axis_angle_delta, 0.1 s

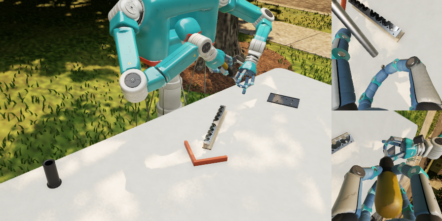R 320 21 245, 2 76 -65, 58 52 62, 26, tips 0 -19 123, 20 0 123, 0 20 123, -19 0 123. L 327 160 108, 17 -65 -74, -97 -26 0, 0, tips 0 5 111, 77 0 121, 0 -6 111, -77 0 121. Base. Camera 1002 -911 734, -64 56 -53, 66 75 0

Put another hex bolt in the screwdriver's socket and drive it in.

right position: 0.2 0.1 -0.8; rotation: 0.72 -0.53 -0.45 0.6; gripper: 1.1; thumb: -0.1 2.3 -1.3; index: -3.2 0.1 -2.0; middle: -0.3 -3.5 -2.5; ring: 3.4 0.1 -2.4
left position: 0.0 -0.1 0.1; thumb: 0.0 -0.3 -0.2; index: 0.0 0.0 0.0; middle: 0.0 0.5 -0.4; ring: 0.0 0.0 0.1
base: 0.0 0.0 0.0
